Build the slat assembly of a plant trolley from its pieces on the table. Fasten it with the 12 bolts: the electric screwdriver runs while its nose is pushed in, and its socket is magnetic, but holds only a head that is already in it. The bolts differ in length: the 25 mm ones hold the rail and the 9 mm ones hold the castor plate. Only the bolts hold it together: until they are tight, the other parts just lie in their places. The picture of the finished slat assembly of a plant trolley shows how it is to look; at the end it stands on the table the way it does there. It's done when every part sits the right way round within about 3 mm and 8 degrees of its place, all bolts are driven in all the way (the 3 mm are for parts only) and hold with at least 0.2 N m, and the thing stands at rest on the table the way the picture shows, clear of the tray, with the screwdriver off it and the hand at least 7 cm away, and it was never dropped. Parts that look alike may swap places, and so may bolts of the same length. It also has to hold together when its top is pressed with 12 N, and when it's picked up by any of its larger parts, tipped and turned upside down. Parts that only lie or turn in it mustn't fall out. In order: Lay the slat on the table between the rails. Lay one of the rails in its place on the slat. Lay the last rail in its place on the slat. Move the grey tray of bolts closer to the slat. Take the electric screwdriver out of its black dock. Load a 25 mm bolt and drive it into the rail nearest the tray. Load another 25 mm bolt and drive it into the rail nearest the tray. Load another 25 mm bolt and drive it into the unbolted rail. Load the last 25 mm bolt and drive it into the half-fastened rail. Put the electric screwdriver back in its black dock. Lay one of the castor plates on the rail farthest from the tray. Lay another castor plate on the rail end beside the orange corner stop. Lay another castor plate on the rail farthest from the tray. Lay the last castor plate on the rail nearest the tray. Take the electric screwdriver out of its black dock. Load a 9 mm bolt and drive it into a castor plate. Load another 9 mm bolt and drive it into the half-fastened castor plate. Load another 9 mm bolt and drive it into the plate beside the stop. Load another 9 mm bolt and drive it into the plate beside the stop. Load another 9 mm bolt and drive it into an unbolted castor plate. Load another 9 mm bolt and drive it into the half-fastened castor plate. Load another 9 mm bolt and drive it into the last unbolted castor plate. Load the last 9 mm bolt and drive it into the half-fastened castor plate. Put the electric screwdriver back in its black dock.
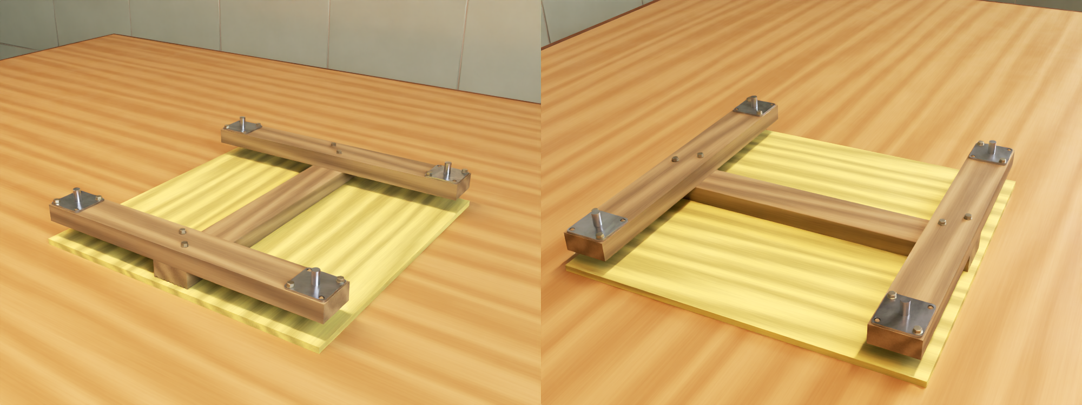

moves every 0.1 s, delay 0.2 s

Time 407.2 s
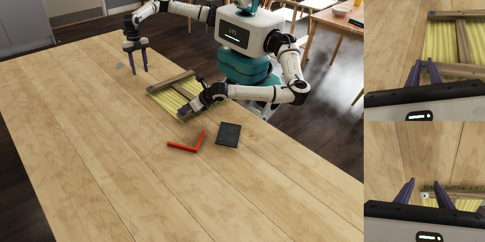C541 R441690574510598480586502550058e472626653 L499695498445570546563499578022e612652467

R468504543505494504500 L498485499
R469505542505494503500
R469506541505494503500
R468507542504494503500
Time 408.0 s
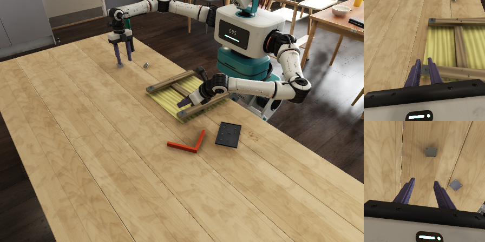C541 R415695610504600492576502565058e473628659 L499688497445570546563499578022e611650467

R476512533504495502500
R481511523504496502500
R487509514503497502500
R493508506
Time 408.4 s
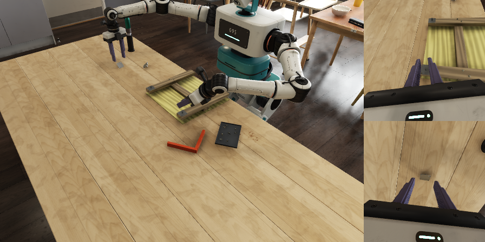C541 R404699625502600498570500571058e472630657 L499688497445570546563499578022e611649467

R497504502
hold
R500500500
hold
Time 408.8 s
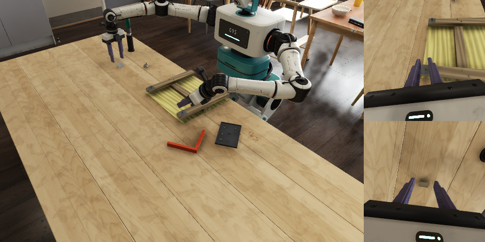C541 R401701628501600500569499573058e471632654 L499688497445570546563499578022e611649467

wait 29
R501501499
R504504496
R508508494500501500500
R508513493500502500500
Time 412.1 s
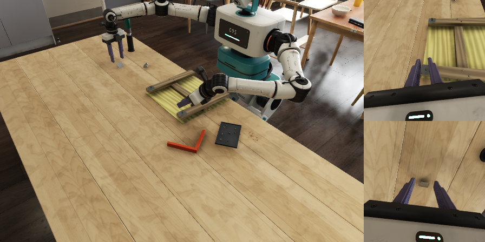C541 R401701628501600500569499573058e471632654 L499688497445570546563499578022e611649467

R506517494500502500500
R503517497500502500500
R501514500
R500510500
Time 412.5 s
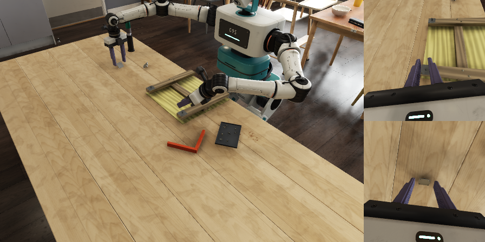C541 R404707625501600500570499571058e472633657 L499688497445570546563499578022e611649467

R499506499
R500503499
R500501500
hold
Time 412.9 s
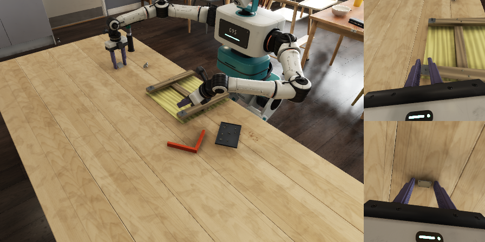C541 R404712625501600500571499570058e472635657 L499688497445570546563499578022e611649467

R500501500500500500460
R500501500500500500460
R500501500500500500460
hold
R500501500500500500460
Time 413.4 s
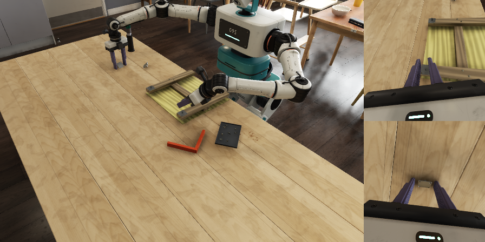C541 R404712625500600500571500570058e472635657 L499688497445570546563499578022e611649467

R500501500500500499463
hold
hold
hold
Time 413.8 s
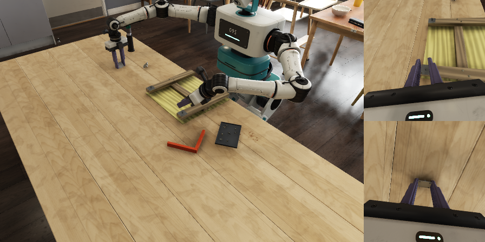C541 R404712625501600500571500570037e472635657 L499688497445570546563499578022e611649467

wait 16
R500500500
R500497499
R501492498500501499500
R505485495498505497500
R511481490496510494500
R518479483495516490500
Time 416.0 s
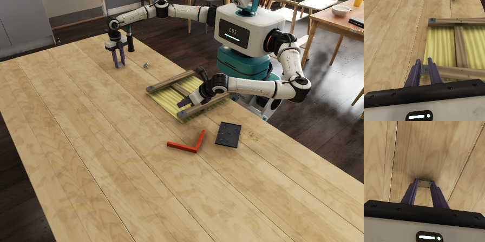C541 R405709624502600500572499569037e472634657 L499688497445570546563499578022e611649467

R524480476494520486500
R528483471494523483500
R530486470495524481500
R530488469497523480500
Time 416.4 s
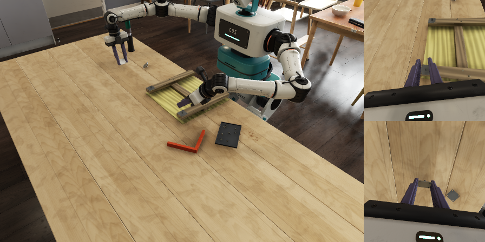C541 R412701617514598490585493552037e471633654 L499688497445570546563499578022e611649467

R530490468498523480500
R532490468499523479500
R534490469500522478500
R533490470501521477500
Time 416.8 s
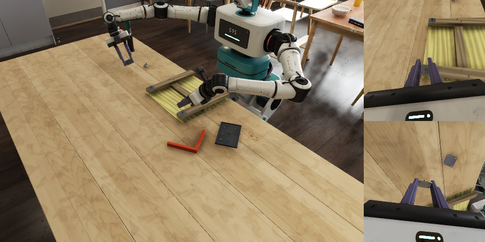C541 R427695602539588474592464516037e470635648 L499688497445570546563499578022e611649467

R532490469502520476500
R532489467503518475500
R533488466504517475500 L500500500500499500528
R531488466506516474500e500508497 L500498503501497499500
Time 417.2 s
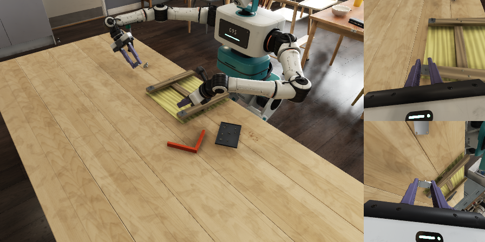C541 R442691588558572461574434487037e470639647 L499688497445570546563499578022e611649467

R528488467507515473500 L500493508503494498500
R528488467507514473500 L498486516505487497500
R529488468507512473500 L497479524508481495500
R529489471508510473500 L497475532511477494500
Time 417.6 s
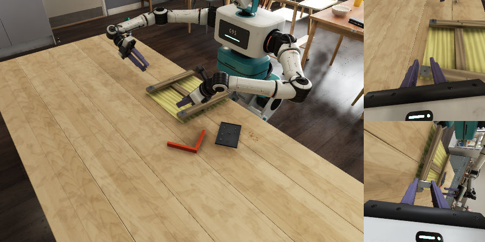C541 R455685572572549451537413466037e470643645 L499686500443570543557495582050e612647467

R528490471509508474500 L497473535512474495500
R527490472509506474500 L496473537513472495500
R527489474509505474500e501510494 L495474537515472496500
R526489474509504474500 L495476536516472497500
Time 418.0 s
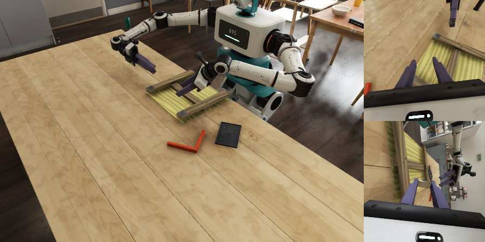C541 R468680559580525445494412452037e470649642 L497675514434568532523478595050e611639467

R527489473509503474500 L495477536516472498500e470492506
R525490474509501475500 L492481533515475499500
R521490478508500478500 L487488528514478500500
R516492484506500483500 L486494520510484500500
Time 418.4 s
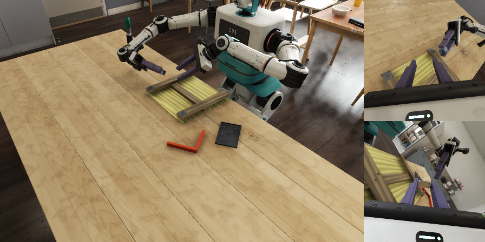C541 R480675547582499443459430442037e471654639 L495664530426565518482456588050e598633470

R510495490504500489500 L489500511506492500500
R505497495502500494500 L494502504502497500500
R502499498 L498502501501499500500
hold
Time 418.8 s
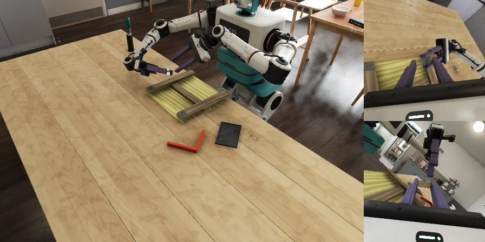C541 R486672541581486443445445437037e472657637 L490662537424564511466446577050e589633473

R500500500
hold
hold
hold
hold
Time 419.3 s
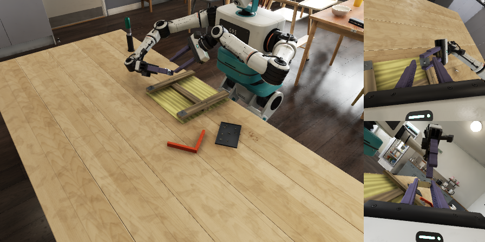C541 R486672540580485443444446437037e472658637 L490663538424564511465445576050e588633473

L500500500500500500478
L499504501
L497509504
L494514507
L491517508
L490516506
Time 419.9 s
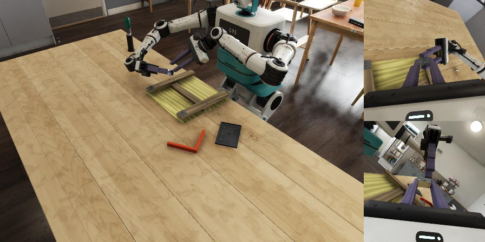C541 R486672540580485443444446437037e472657637 L489666539424564511465445576028e586635474

L489512503
L490509502
L493506501
L497504501
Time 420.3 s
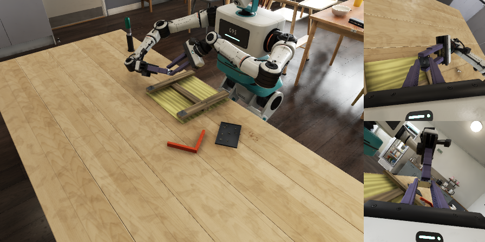C541 R486672540580485443444446437037e472657637 L484672541424564511465445576028e583638476

hold
L500502500500500499500
L500501500500500499472
hold
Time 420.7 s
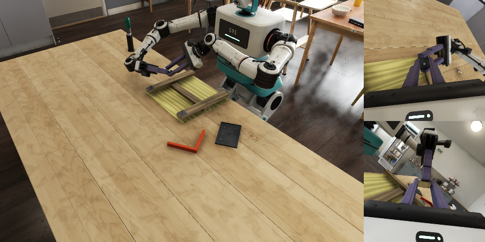C541 R486673540580485442444446437037e472658637 L483673541424564511466445576028e582639476

hold
hold
L499502499
hold
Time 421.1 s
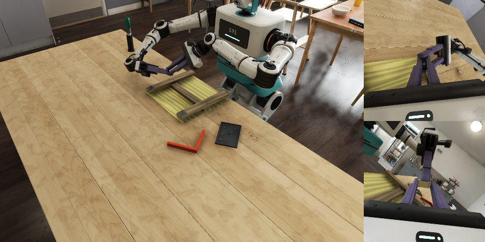C541 R486672540580484443444446437037e472658637 L483673541424564511465446576006e582639477

hold
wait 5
R501499500500499500515
hold
hold
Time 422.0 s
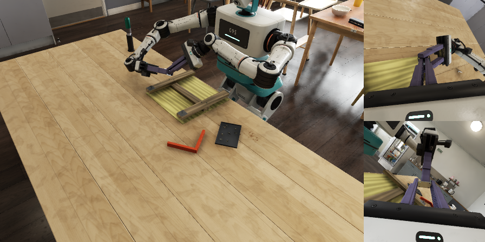C541 R486672540580485442445446436037e472657637 L483673541424564511465445576006e582639476

hold
hold
hold
hold
R500500500
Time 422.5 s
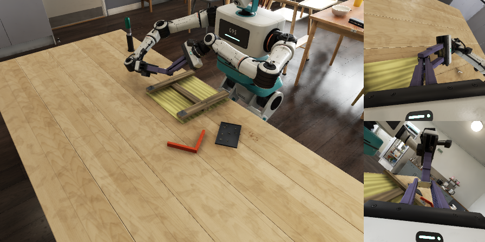C541 R486672540581485443445446436052e472657637 L483673541424564511465445576006e582639477

hold
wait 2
R496501503
R489502508
R480504514 L502500499
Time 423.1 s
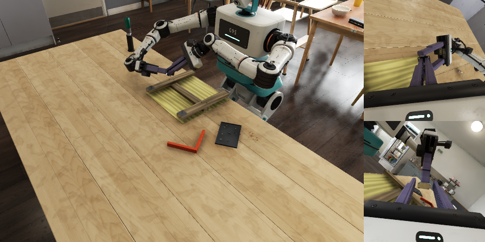C541 R486672541581485443445446436052e472657637 L483673541424564511465445576006e582639477

R471505519 L506499498
R472505518 L512501501499500497500
R480504514 L518504505499500493500e499489501
R489502508 L523508515499500488500
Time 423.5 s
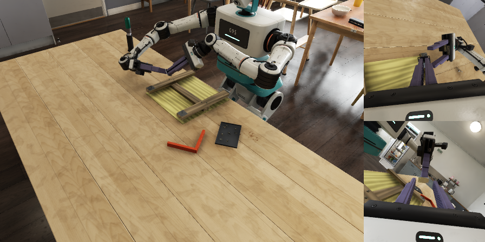C541 R475674548581485443445446436052e472659634 L486673541425566511464446576006e583638476

L528513526498500483500
L530517534497500480500
R500500500 L529517538497500479500e465483529
L528517538497499479500
